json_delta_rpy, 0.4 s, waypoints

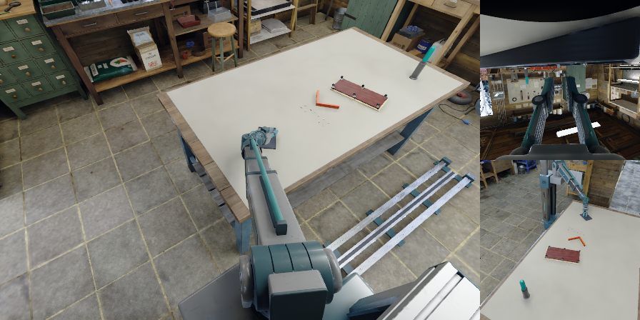R 639 -470 39, 29 -87 -40, 95 31 1, 17. Base. Camera 18 130 902, 51 -33 -79, -54 -84 0

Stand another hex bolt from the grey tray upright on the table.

{"arm": {"position": {"x": -0.4, "y": 3.7, "z": -8.3}, "rotation": {"roll": -0.2, "pitch": 0.5, "yaw": 1.0}}, "base": {"forward": 0.0, "left": -0.2, "turn_left": 0.0}}
